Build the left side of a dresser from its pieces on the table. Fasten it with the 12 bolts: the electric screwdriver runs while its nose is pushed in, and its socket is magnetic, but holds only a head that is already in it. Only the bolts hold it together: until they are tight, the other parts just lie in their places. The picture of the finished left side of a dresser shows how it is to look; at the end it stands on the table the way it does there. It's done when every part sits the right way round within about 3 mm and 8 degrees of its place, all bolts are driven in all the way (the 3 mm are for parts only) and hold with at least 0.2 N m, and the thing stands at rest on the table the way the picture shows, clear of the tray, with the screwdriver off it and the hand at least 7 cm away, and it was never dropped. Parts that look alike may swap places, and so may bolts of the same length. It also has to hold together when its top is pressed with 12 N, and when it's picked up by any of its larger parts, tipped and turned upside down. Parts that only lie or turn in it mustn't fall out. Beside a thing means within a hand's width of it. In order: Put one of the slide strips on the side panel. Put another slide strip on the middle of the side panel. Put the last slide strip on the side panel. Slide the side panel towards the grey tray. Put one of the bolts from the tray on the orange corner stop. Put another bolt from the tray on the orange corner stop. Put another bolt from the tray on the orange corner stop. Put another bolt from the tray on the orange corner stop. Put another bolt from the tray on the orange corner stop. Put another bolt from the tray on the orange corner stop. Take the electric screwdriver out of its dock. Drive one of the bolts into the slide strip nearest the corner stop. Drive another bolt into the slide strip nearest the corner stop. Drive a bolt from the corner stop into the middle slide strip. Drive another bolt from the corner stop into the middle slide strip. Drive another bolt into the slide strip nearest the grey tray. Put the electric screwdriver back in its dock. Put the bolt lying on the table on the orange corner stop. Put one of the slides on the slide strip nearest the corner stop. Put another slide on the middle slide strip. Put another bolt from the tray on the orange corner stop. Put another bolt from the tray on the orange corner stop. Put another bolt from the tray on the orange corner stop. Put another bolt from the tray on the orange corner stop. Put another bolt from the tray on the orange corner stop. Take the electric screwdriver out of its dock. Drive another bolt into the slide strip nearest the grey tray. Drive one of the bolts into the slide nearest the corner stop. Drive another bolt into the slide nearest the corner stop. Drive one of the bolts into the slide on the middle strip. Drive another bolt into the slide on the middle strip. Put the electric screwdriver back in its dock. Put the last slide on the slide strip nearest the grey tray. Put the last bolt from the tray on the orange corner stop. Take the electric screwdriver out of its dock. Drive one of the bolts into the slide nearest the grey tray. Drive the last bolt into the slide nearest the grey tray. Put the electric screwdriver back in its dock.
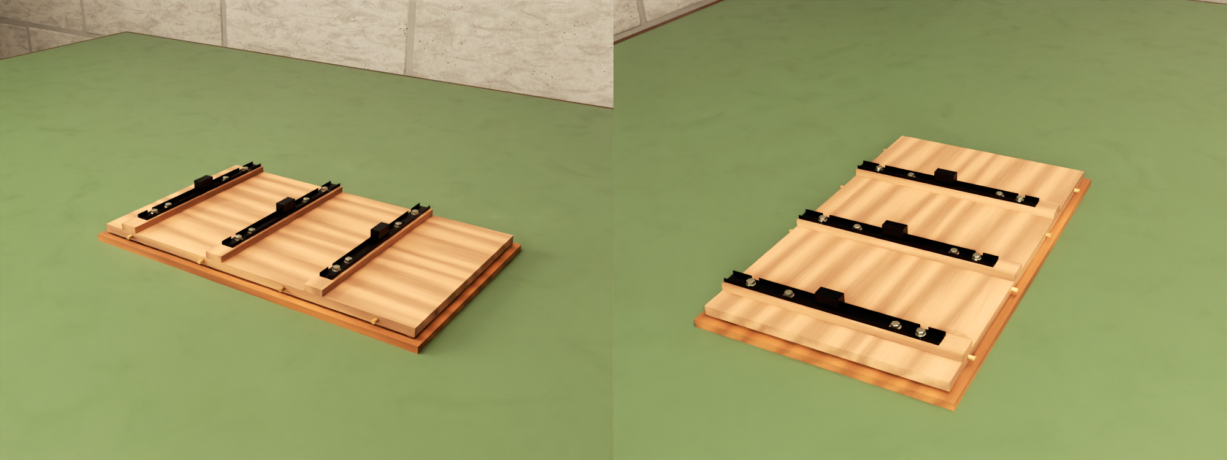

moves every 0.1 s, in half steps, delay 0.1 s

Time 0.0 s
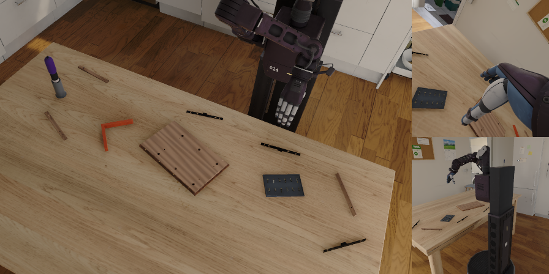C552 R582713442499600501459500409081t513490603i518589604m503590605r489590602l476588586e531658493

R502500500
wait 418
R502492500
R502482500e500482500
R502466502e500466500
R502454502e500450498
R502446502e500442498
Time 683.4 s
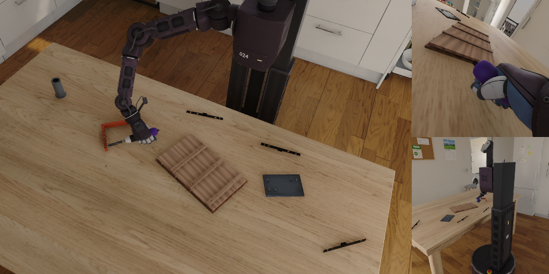C552 R463804479528596507547493412000t530551588i516529565m504529565r493523560l482523556e452719539

R497496508523496508500t499510494
R500496504516496505500
hold
hold
hold
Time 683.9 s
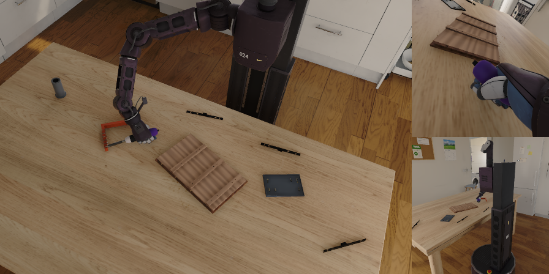C552 R462804480524594523549508413000t530551588i516529565m504529565r493523560l482523556e452716534

hold
hold
hold
Ri501508478m501508477e501514512
hold
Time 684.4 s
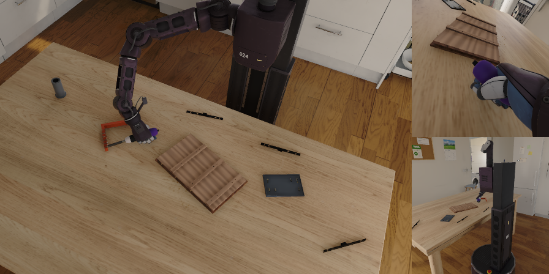C552 R462804480524594523549508413000t530551588i516529565m504529565r493523560l482523556e452716534

Rr499511480
hold
hold
hold
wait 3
Rm500508477
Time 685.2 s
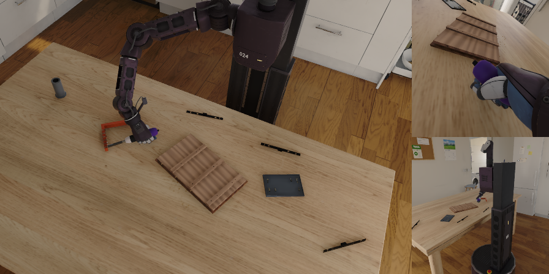C552 R462804480524594523550508414000t530551588i517529565m505529565r493523560l482523556e452717535

Rt498510494
hold
hold
hold
R502496502
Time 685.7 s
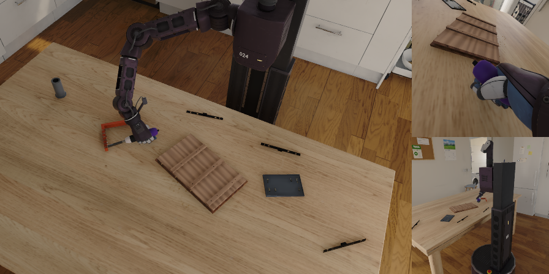C552 R462804480524594523550508414000t530551588i517529565m505529565r493523560l482523556e452717535

R504496502
R506496502
R508496503
R510496503
R512496503i500509478
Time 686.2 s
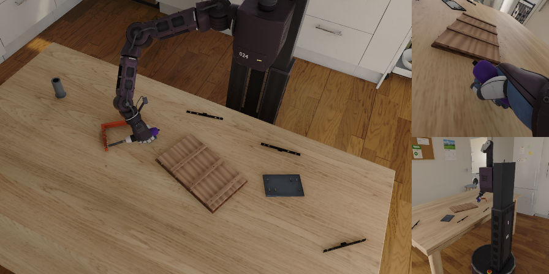C552 R463804481524594523549508413000t530551588i517529565m505529565r493523560l482523556e452717536

R512496503
R510496503
R508496501
hold
hold
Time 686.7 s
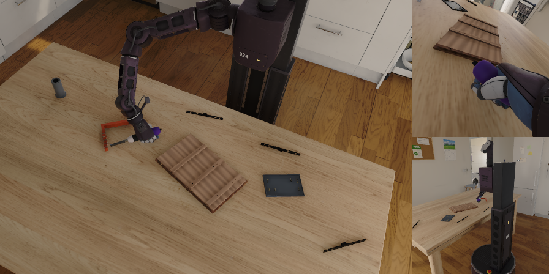C552 R465804481524594523549508413000t530551588i516529565m505529565r493523560l482523556e452717537

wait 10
Ri501509478
hold
hold
Rr499511481
hold
hold
hold
hold
hold
hold
R502498500496502502500
R500498496488504499500
R501498492480504496500r498511481
R503498486471506492500
R505498484467508491500
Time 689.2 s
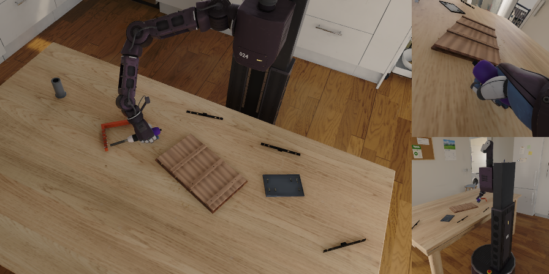C552 R465804480526595516548502412000t530551588i516529565m505529565r493523560l482523556e452718539

R503498486463508489500
R503498488463506491500r499511481
R501498488463506489500m500509477l500512484
R501496488465508491500
R501496490467508491500
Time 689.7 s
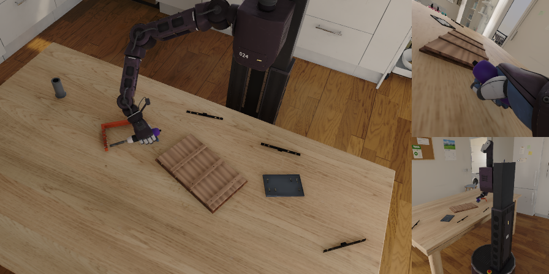C552 R465804476534593487542472414000t530551588i516529565m505527563r493523560l482523556e454726545

R501496492470506494500
R500496494478504494500
R502496494486502497500
hold
hold
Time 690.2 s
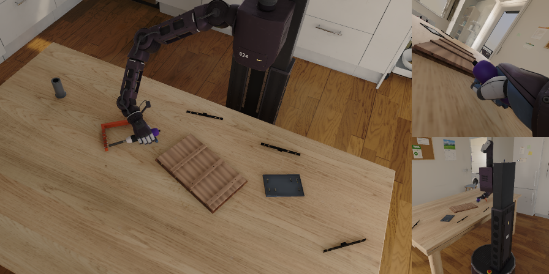C552 R465803473538586467536453420000t530551588i516529565m505527563r493523559l482524556e457732548

hold
hold
hold
hold
Rm500510478
Rl499511483
hold
Rr500511481
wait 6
Rr499511481
hold
hold
R498498500l500511483
R494500502m500510479
R494500502
R496498500
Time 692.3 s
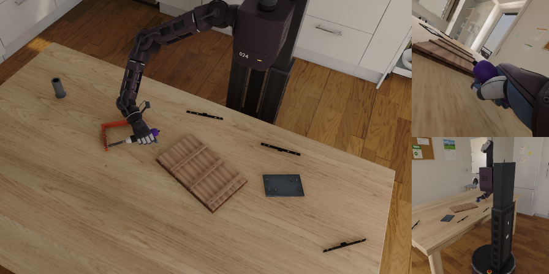C552 R464803473539585465536451420000t530551588i516529565m505527563r493523559l482524556e457733547

hold
hold
R498498500r498511482
hold
R498500500
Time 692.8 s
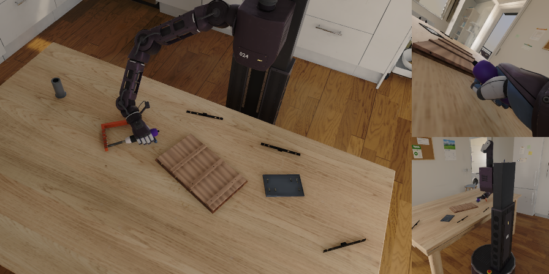C552 R464804473539585465536451420000t530551588i516529565m505527563r493523559l482524556e457733547

R502500500
hold
R502498500r499511482
R500496500
hold
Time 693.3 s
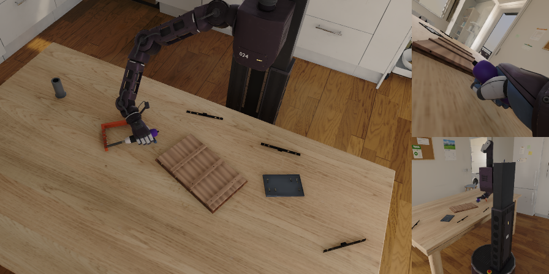C552 R464804473538586465536451420000t530551588i516529565m505527563r492523559l482524555e458733547

R500496500
R500496500l501512484
hold
hold
hold
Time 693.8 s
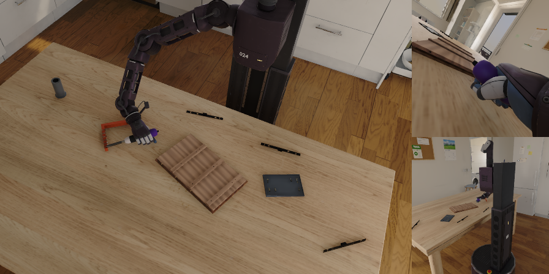C552 R463804473539586465536451420000t530551588i516529565m505527563r493523559l482524556e457733547

hold
R500498500r499511482
Re506514506
hold
Rl500511483
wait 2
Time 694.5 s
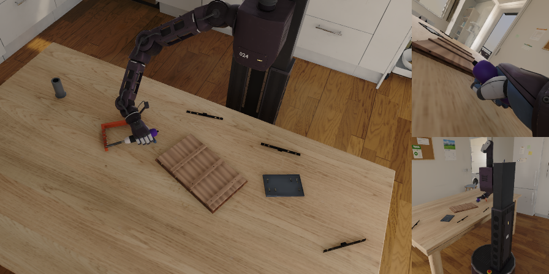C552 R463804473538586465536451420000t530551588i516529565m505527563r493523559l482524556e458735548

hold
Rt498511494
hold
Rm499510479r500511482
Rt498511493
hold
hold
Rm500510479
Rr499511482
hold
Rt498511493i500509478
hold
hold
hold
hold
Rr498511482
hold
Rl499511484
Rt498511492
hold
hold
Ri501509478
Rt499510494l500511484
hold
Rr499511482
Rm501510480
hold
hold
Rr500512482
hold
Rm500510480
Rt498510494
hold
hold
Rr499511482
hold
hold
Rm499510480r498511483
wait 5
Rm500510480
hold
Rr499511482
hold
hold
hold
hold
Rl501511484
hold
Ri501508478
Rr500511482
Rm501510480
hold
Rl500511484
Rm500510480
Rr499511482
hold
hold
hold
Rt499510494
Rr498511482
hold
hold
Rm499510480
hold
R502490500
R502478500
R508462497500500496500
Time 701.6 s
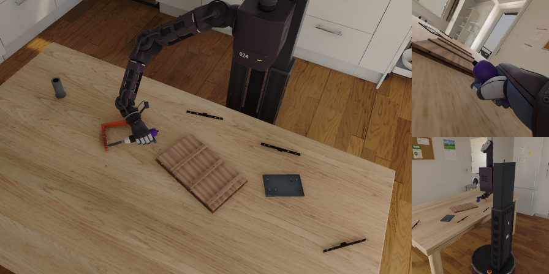C552 R463803473538586465536451420000t530552588i517529565m504527563r493523560l482524555e458734548

R519450489499504490500m500510480r499511482
R536442481497508482500
R554440470496514472500
R565438463497516464500t498511493
R567438457497518462500
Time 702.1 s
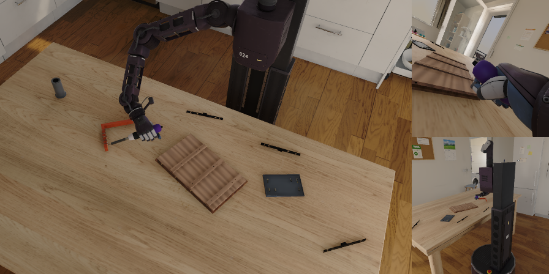C552 R471791468548578461523446419000t530552588i517529565m504527563r493523560l482524555e456730552

R568436455495520458500
R569434457495522456500i500509478
R565434457495522456500
R560430454495522454500
R556430450494524449500
